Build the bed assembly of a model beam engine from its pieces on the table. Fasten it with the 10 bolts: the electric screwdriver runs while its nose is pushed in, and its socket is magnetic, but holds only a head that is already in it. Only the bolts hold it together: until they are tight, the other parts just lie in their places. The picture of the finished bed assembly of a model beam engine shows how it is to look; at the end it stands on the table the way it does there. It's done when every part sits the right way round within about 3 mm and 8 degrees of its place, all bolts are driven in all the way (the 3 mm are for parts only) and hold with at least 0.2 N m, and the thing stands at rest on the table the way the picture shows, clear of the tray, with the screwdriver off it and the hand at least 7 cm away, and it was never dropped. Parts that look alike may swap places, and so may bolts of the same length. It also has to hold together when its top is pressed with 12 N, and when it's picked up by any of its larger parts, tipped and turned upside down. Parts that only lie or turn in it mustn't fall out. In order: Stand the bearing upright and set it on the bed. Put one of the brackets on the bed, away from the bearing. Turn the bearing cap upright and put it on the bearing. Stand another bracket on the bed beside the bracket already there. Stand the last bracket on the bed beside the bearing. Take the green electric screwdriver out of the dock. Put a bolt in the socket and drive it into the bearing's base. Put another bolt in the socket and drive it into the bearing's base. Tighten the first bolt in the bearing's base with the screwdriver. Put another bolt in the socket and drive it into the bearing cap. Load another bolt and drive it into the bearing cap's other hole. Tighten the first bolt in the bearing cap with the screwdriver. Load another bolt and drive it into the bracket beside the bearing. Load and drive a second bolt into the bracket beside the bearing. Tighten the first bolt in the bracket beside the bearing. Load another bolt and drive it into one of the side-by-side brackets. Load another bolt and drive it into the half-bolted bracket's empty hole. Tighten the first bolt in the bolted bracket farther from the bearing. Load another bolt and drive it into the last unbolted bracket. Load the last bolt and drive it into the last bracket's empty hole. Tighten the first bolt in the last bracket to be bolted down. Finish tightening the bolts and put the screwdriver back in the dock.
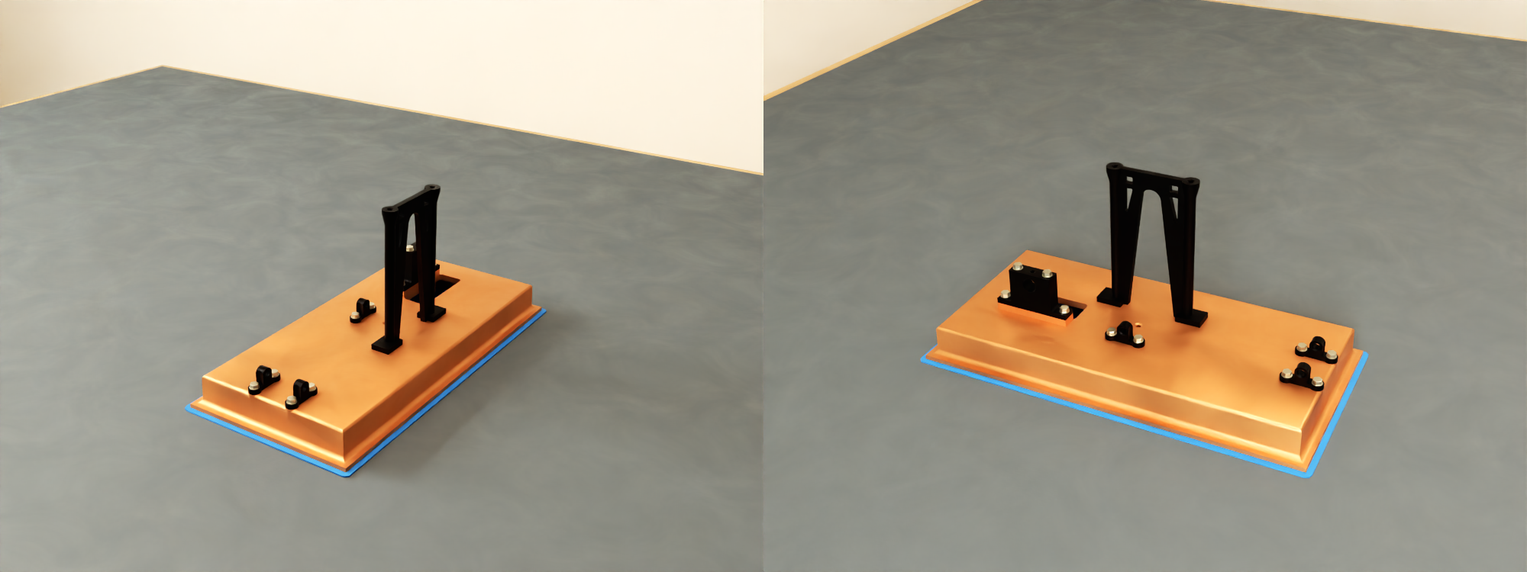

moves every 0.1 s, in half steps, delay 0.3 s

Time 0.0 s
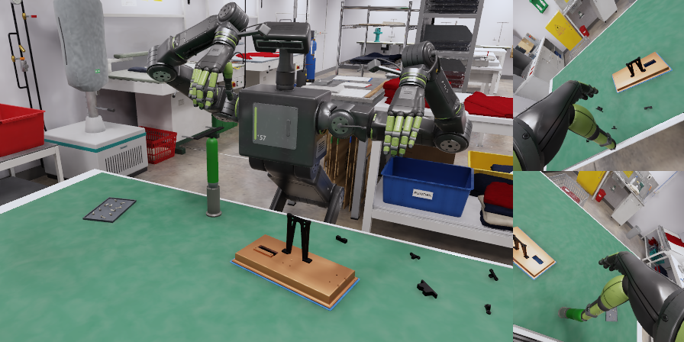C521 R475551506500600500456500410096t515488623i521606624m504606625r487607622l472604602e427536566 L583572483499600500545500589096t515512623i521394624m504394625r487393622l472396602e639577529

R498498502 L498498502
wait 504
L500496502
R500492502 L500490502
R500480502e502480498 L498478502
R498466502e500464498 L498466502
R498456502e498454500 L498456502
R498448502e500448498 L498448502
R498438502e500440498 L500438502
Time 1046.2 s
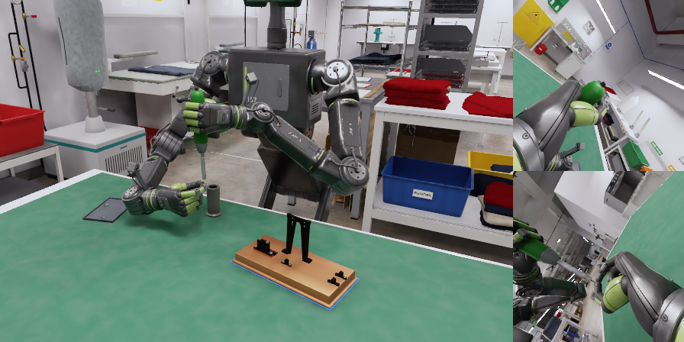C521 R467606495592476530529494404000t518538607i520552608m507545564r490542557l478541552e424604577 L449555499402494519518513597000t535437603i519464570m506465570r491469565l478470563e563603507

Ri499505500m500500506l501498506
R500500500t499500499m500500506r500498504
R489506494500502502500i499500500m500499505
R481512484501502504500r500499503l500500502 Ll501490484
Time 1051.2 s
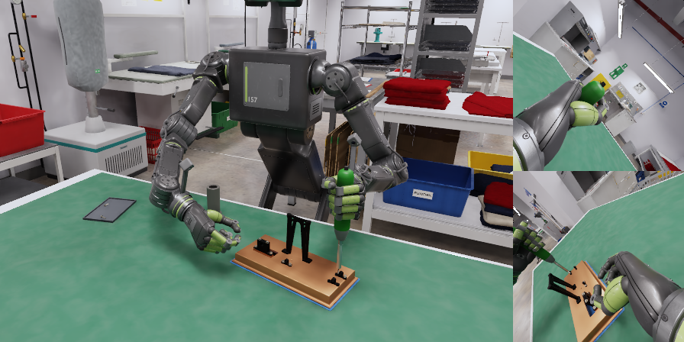C521 R492619453593536510505513401004t517533606i518561608m507543574r490540566l479539560e440584546 L531582429414493449448513585000t536437603i520464570m505466570r491469565l479470563e600609535

hold
hold
Lr499488488
hold
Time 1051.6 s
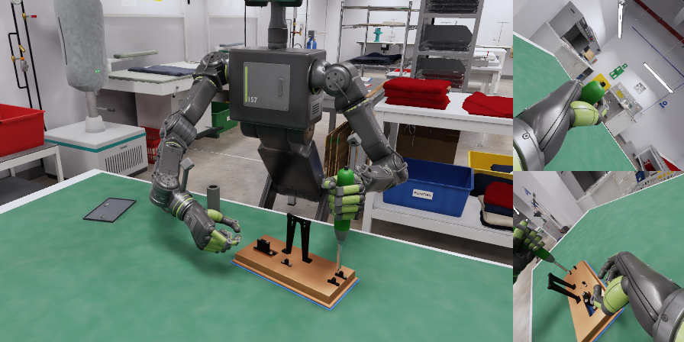C521 R492619453592537510505513401004t517533606i518561608m507543574r490540566l479539560e440584546 L531582429414493449448513585000t536437603i520464570m505466570r491469565l479470563e600609535

hold
Li500492487
hold
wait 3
L497498506i501492486
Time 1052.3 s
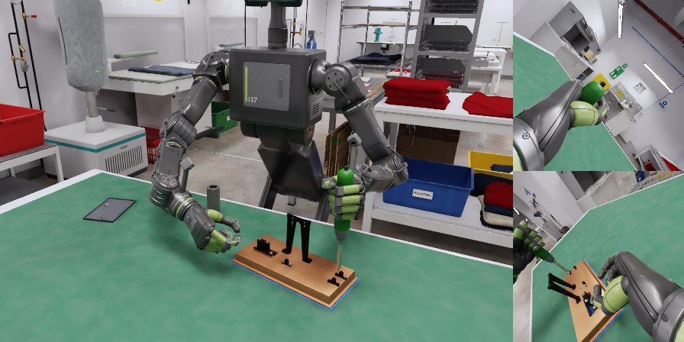C521 R492619453592537510505513401004t517533606i518561608m507543574r490540566l479539560e440584546 L531582429414493449448513585000t535437603i519464570m505466570r491469565l479470563e600609535

hold
L497498506
L497500504
L499502504
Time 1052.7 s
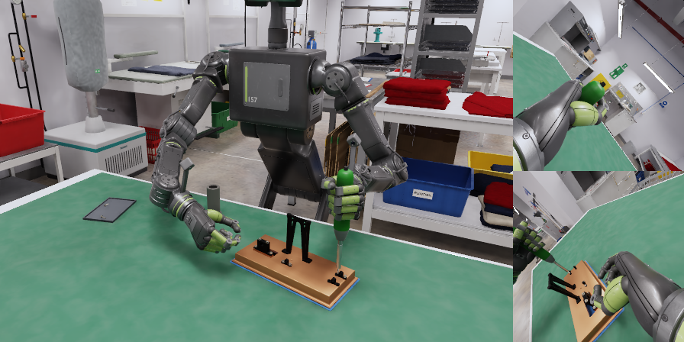C521 R492619453592537510505513401004t517533606i518561608m507543574r490540566l479539560e440584546 L531583429414493449448513585000t535437603i520464570m505466570r491469565l479470563e600609535

hold
L499500504
hold
R500498502
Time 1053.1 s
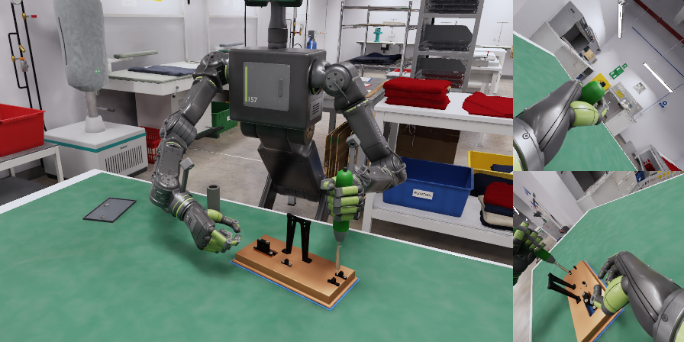C521 R492619453592537510505513401004t517533606i518561608m507543574r490540566l479539560e440584546 L531583430414493449448513585000t535437603i520464570m505466570r491469565l479470563e599610536

hold
hold
Lr499487489
L500490502500498500500l500491485
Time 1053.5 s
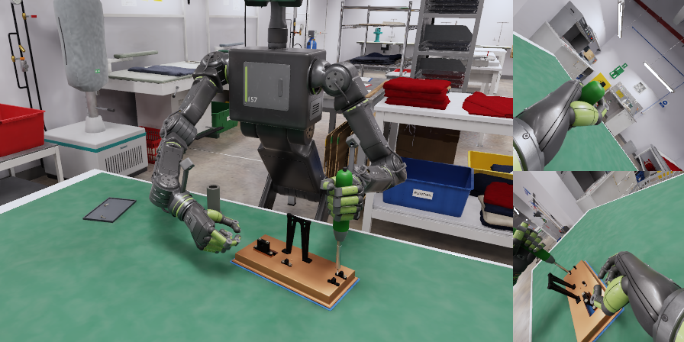C521 R492619453592537510505513401004t517533606i518561608m507543574r490540566l479539560e440584546 L531583430414494449448513585000t535437603i520464570m505466570r491469565l479470563e599609536

L499486504
L497488504i501492486
L499492504
L500494502
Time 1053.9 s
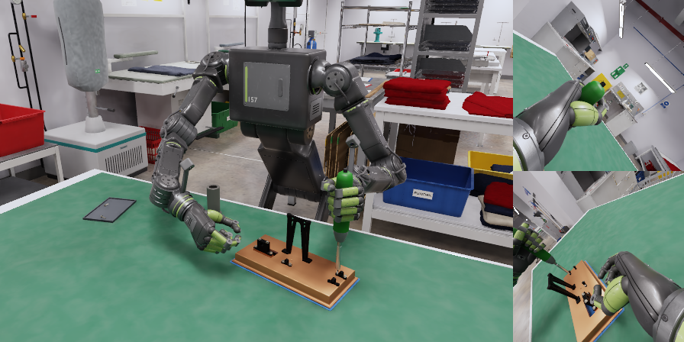C521 R492619453592537510505513401004t517533606i518561608m507543574r490540566l479539560e440584546 L531583430415494448447512584000t535437603i520464570m505466570r491469565l478470563e599610536

hold
hold
Lr498488488
hold
hold
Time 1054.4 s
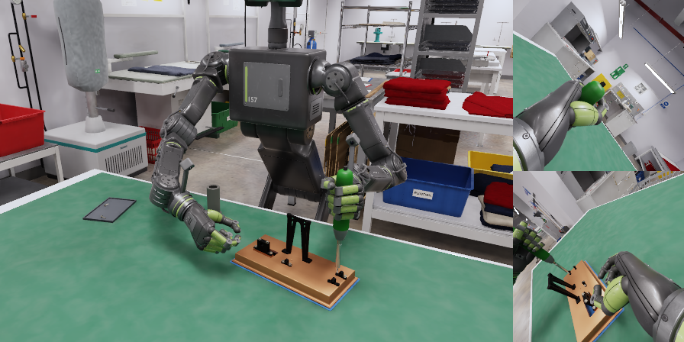C521 R492619453592537510505513401004t517533606i518561608m507543574r490540566l479539560e440584546 L531583430415494448447512584000t535437603i520464570m505466570r491469565l478470563e599609535

Ll500490485
hold
hold
Li502492486
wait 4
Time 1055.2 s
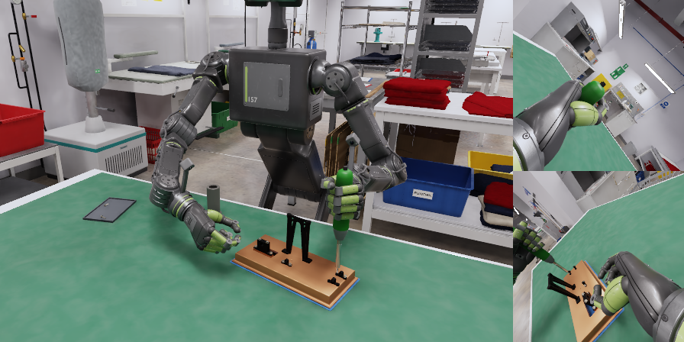C521 R492619453592537510505513401004t517533606i518561608m507543574r490540566l479539560e440584546 L531583430415494448447512584000t536437603i520464570m505466570r491469565l478470563e599609535

Li501492486
hold
hold
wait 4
Lr499487489
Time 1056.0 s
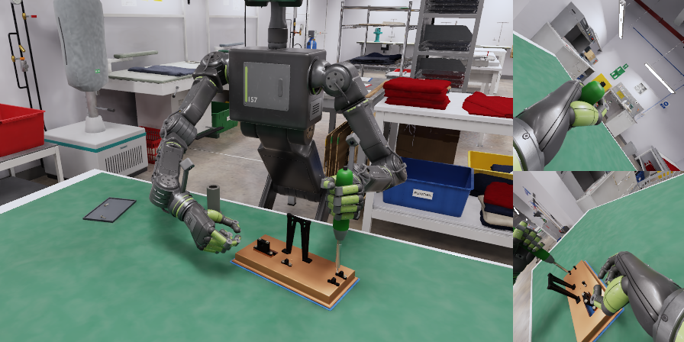C521 R492619453592537510505513401004t517533606i518561608m507543574r490540566l479539560e440584546 L531583430415494448447512584000t536437603i520464570m505466570r491469565l478470563e599609535

L499498504
L499502504
L499504504l501490484
hold
L500498502i501492486
Lr499488488
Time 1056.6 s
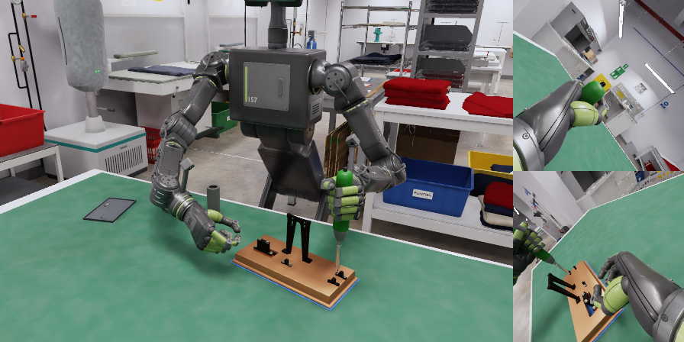C521 R492619453592537510505513401004t517533606i518561608m507543574r490540566l479539560e440584546 L531584430415494448447512584000t536437603i520464570m505466570r491469565l478470563e599610536

hold
hold
hold
Ll500490485
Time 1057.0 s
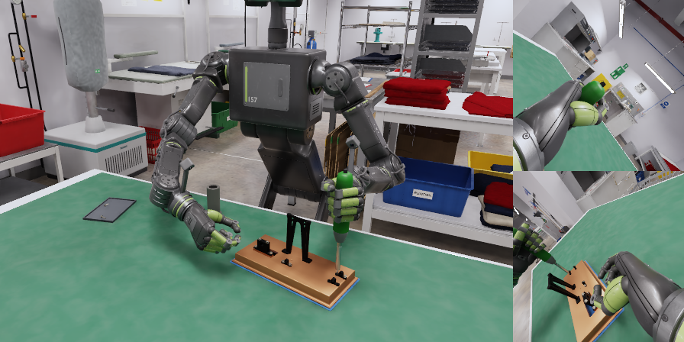C521 R492619453592537510505513401004t517533606i518561608m507543574r490540566l479539560e440584546 L531584430415494448447512584000t536437603i520464570m505466570r491469565l479470563e599610536

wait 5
Li500492486r498488488
hold
hold
hold
Li501492486
hold
hold
Lr499487489
L497498504l500491485
L495502503
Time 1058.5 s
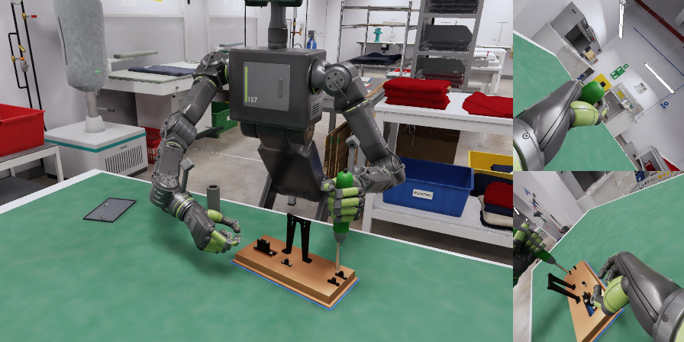C521 R492619453592537510505513401004t517533606i518561608m507543574r490540566l479539560e440584546 L531584430415494448447512584000t535437603i520464570m505466570r491469565l479470563e599610536

hold
L498500502
Lm500488489
L499498504
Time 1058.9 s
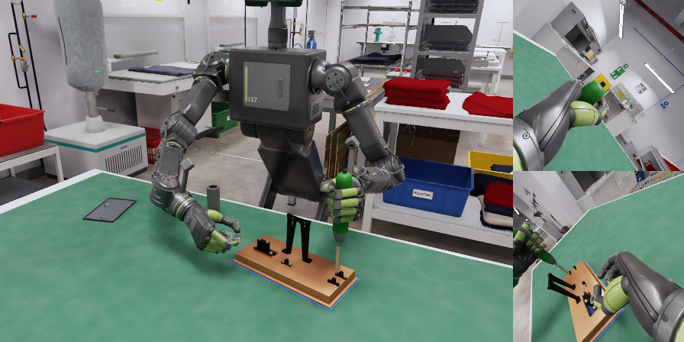C521 R492619453592537510505513401004t517533606i518561608m507543574r490540566l479539560e440584546 L531585430415494448447512584000t535437603i520464570m505466570r491469565l478470563e598611537

L499498504
L500500502
L500500502
Lr498488488
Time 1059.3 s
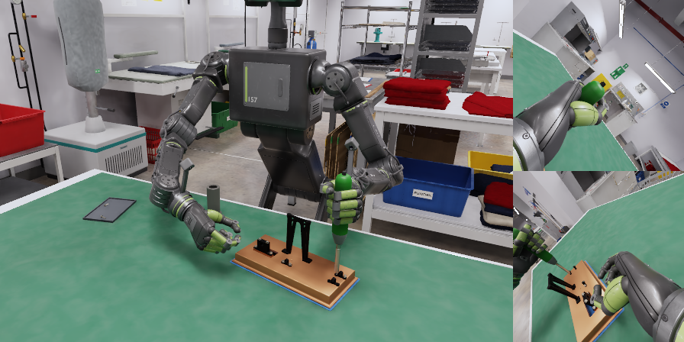C521 R492619453592537510505513401004t517533606i518561608m507543574r490540566l479539560e440584546 L530585430415494448447512584000t535437603i520464570m506465570r491469565l478470563e597611537

Li501492486
hold
hold
hold
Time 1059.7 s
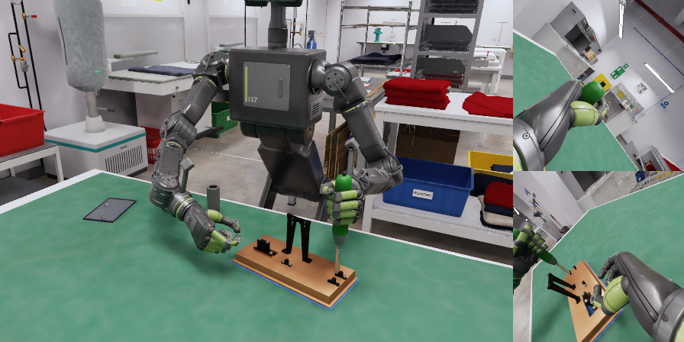C521 R492619453592537510505513401004t517533606i518561608m507543574r490540566l479539560e440584546 L531586429415494448448513584000t535437603i520464570m506465570r491469565l478470563e597611537

hold
L498498502
L496498501l500490485
L496500501
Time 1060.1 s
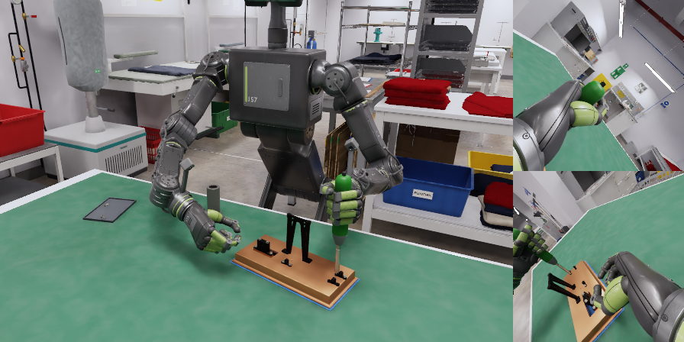C521 R492619453592537510505513401004t517533606i518561608m507543574r490540566l479539560e440584546 L530586429415494448448513584000t535437603i520464570m506465570r491469565l478470563e597611537

L496502501
L498504502
L498504502
Lr499487488
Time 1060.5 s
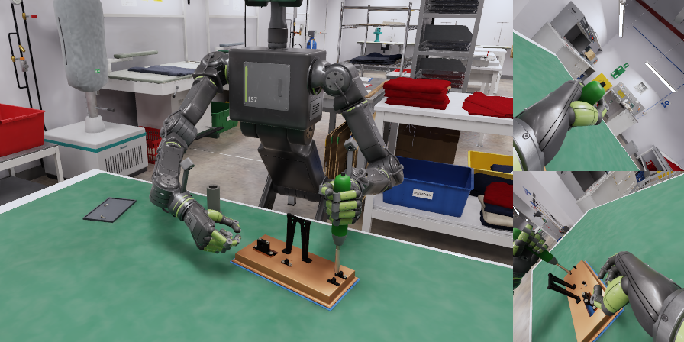C521 R492619453592537510505513401004t517533606i518561608m507543574r490540566l479539560e440584546 L530586429415495448448513584000t535437603i520464570m506465570r491469565l478470563e597611536

L500504502
Lm500489489
L500502502
hold
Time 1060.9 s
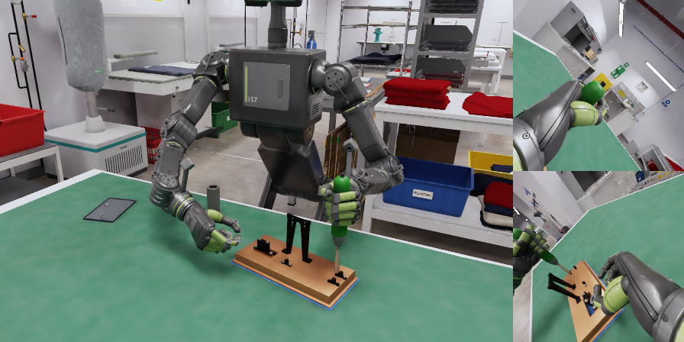C521 R492619453592537510505513401004t517533606i518561608m507543574r490540566l479539560e441584546 L530587429415495448448513584000t535437603i520464570m506465570r491469565l478470563e597611536

hold
L498502502
hold
hold
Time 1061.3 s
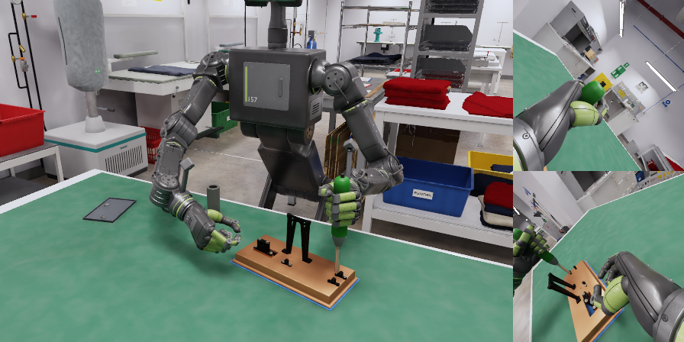C521 R492619453592537510505513401004t517533606i518561608m507543574r490540566l479539560e441584546 L530587429415495448448513584000t535437603i520464570m506465570r491469565l478470563e597611536

L500502502
hold
Li502492486
hold
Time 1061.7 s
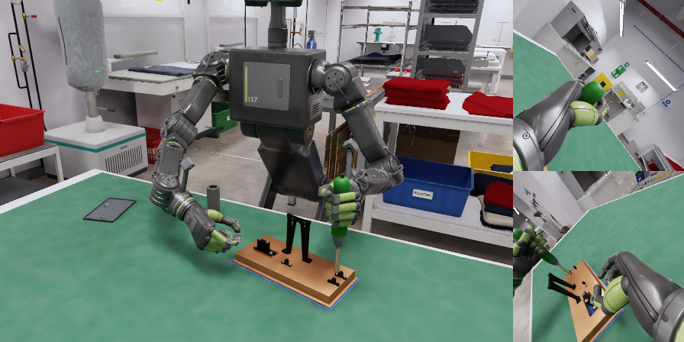C521 R492619453592537510505513401004t517533606i518561608m507543574r490540566l479539560e441584546 L530587429415496448448513584000t535437603i520464570m506465570r491469565l478470563e597611536

hold
L498502502i501492486
hold
hold
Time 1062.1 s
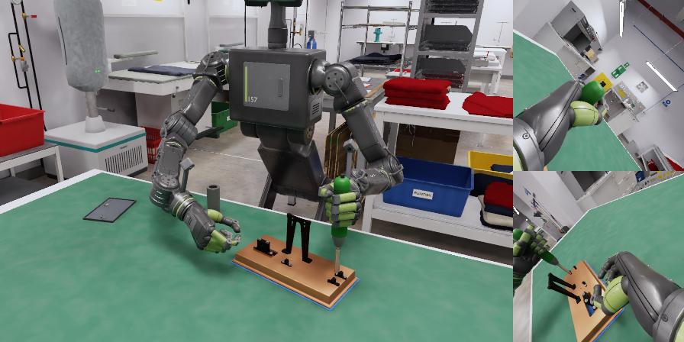C521 R492619453592537510505513401004t517533606i518561608m507543574r490540566l479539560e441584546 L530587429415496448448513584000t536437603i520464570m506465570r491469565l478471563e597611536

hold
Lm499489489
L497502504
hold
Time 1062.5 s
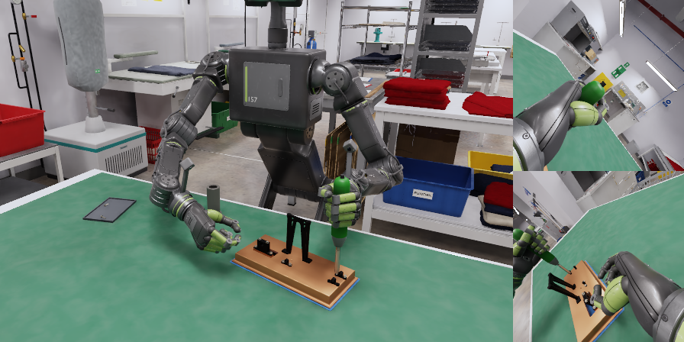C521 R492619453592537510505513401004t517533606i518561608m507543574r490540566l479539560e441584546 L530587429415496448448513584000t536437603i520464570m506465570r491469565l478471563e597611536

Li501492486
L500502502
hold
hold
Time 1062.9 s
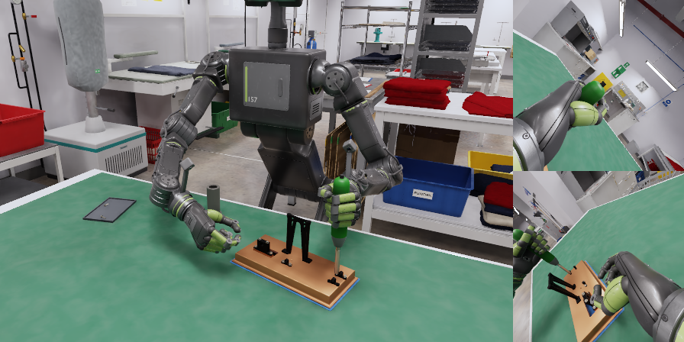C521 R492619453592537510505513401004t517533606i518561608m507543574r490540566l479539560e440584546 L530587429415496448448513584000t536437603i520464570m505465570r491469565l478470563e597611536

hold
L500502502
hold
hold
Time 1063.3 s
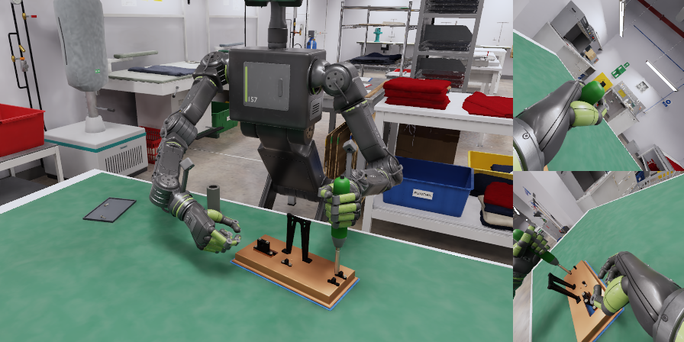C521 R492619453592537510505513401004t517533606i518561608m507543574r490540566l479539560e440584546 L530587429415496448448513584000t536437603i520464570m505465570r491469565l478470563e597611536

Lm500489488r498488489
L500502502
Li500492486
hold
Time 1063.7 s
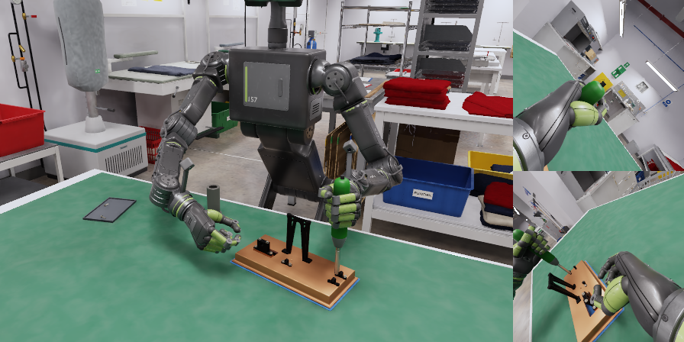C521 R492619453592537510505513401004t517533606i518561608m507543574r490540566l479539560e440584546 L530587429415496448448513584000t536437603i520464570m505465570r491469565l478470563e597611536

L500502502
L500504502i501492486
hold
Ll501490485
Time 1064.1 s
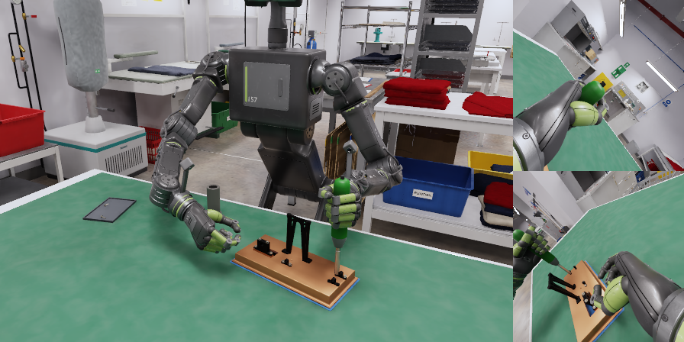C521 R492619453592537510505513401004t517533606i518561608m507543574r490540566l479539560e440584546 L530588429415496448448512584000t535437603i519464570m505466570r491469565l478470563e597611537

Lm500489489
hold
Ll500490485
hold
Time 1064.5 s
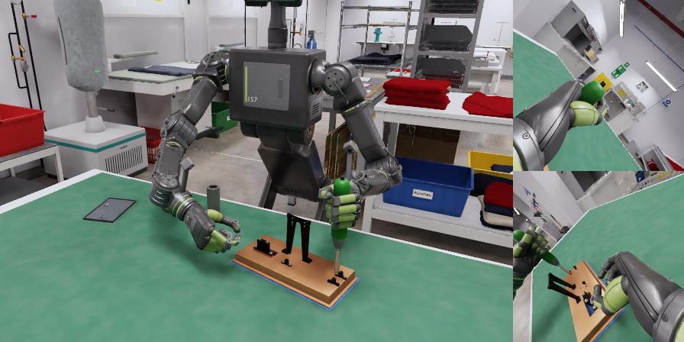C521 R492619453592537510505513401004t517533606i518561608m507543574r490540566l479539560e441584546 L530588429415496448448513584000t535437603i520464570m505466570r491469565l479470563e597611537

hold
Lm500489489r499488488
L498502502
hold
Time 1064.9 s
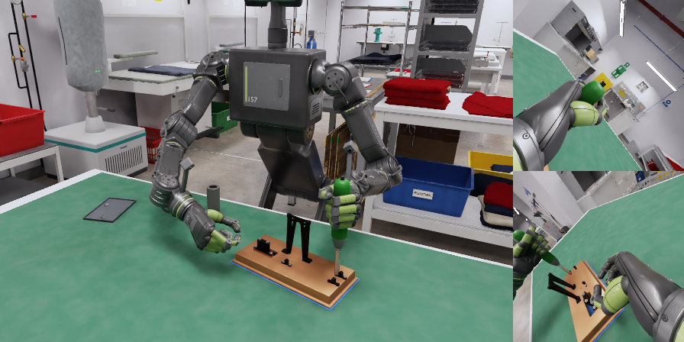C521 R492619453592537510505513401004t517533606i518561608m507543574r490540566l479539560e441584546 L530588429415496447447512584000t535437603i520464570m506465570r491469566l479470564e596612537

hold
hold
hold
L500502502
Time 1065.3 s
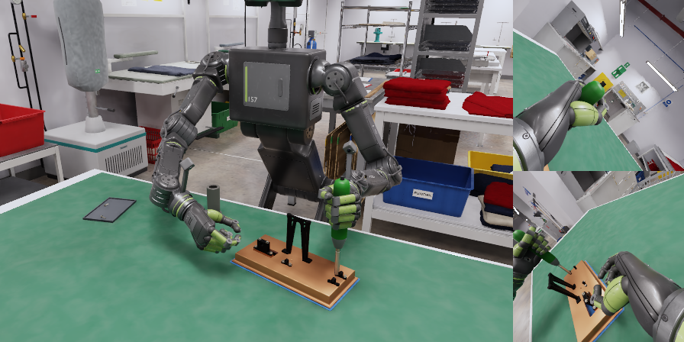C521 R492619453592537510505513401004t517533606i518561608m507543574r490540566l479539560e441584546 L530588429415496448447513584000t535437603i520464570m506465570r491469565l479470563e597611537

hold
hold
Lr498488488
hold
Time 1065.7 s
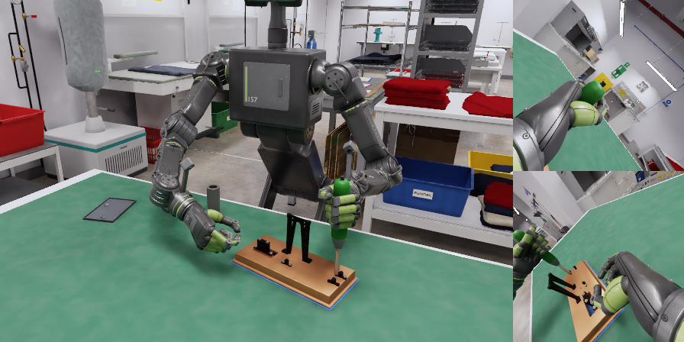C521 R492619453592537510505513401004t517533606i518561608m507543574r490540566l479539560e441584546 L530588429415496448448513584000t535437603i520464570m506465570r491469565l479470563e597611537

hold
hold
Lm499489488l499491484
L500500502
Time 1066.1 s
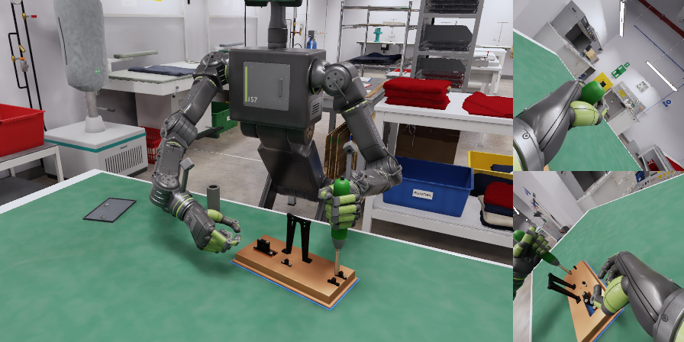C521 R492619453592537510505513401004t517533606i518561608m507543574r490540566l479539560e441584546 L530588429415496448448512584000t535437603i520464570m506465570r491469565l479470563e597611537

L500498502
L500496502
Ll500490485
hold
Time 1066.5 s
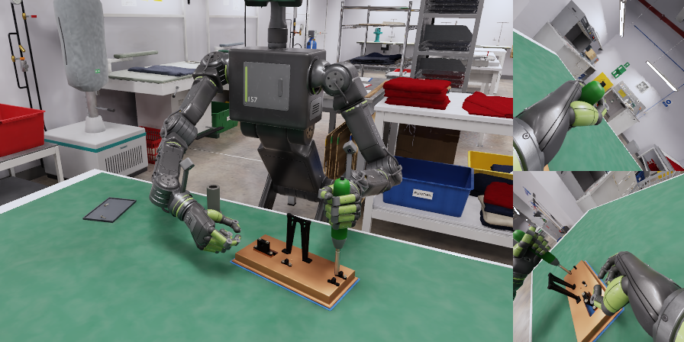C521 R492619453592537510505513401004t517533606i518561608m507543574r490540566l479539560e441584546 L530588429415496448448512584000t535437603i520464570m505466570r491469565l478471563e597611537

Lm500489489
L498502502
L498504502l501490485
L498504502
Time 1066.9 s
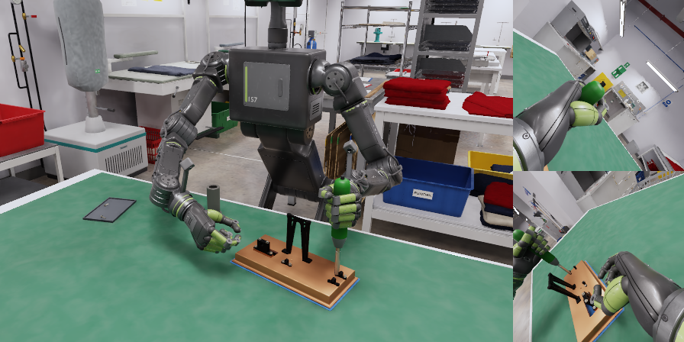C521 R492619453592537510505513401004t517533606i518561608m507543574r490540566l479539560e440584546 L530588429415495448448512584000t535437603i520464570m505466570r491469565l478471563e597611537

L498504502r499488488
hold
hold
hold
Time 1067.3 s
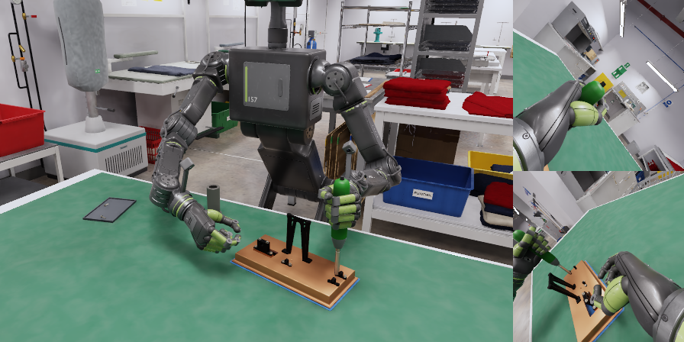C521 R492619453592537510505513401004t517533606i518561608m507543574r490540566l479539560e440584546 L530588429415496447447513584000t535437603i520464570m505465570r491469565l479470563e596612537

hold
hold
hold
hold
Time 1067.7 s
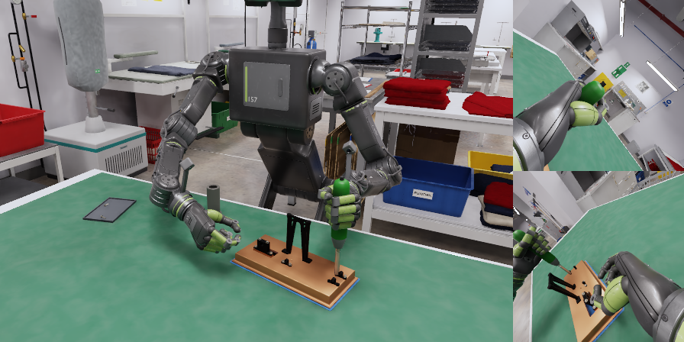C521 R492619453592537510505513401004t517533606i518561608m507543574r490540566l479539560e441584546 L530588429415496448448513584000t535437603i520464570m505465570r491469565l479470563e597611537

Ll500491484
L500500502i501493485
L501496504
L503492505
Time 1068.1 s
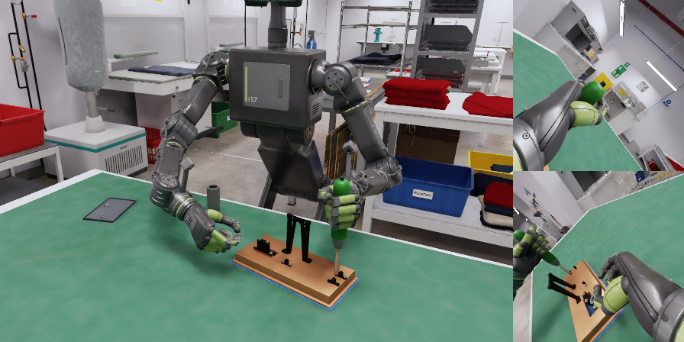C521 R492619453592537510505513401004t517533606i518561608m507543574r490540566l479539560e441584546 L530588429415496448448513584000t535437603i520464570m505465570r491469565l479470563e597611537

L505492505
L505490505
L501488504
L499486506
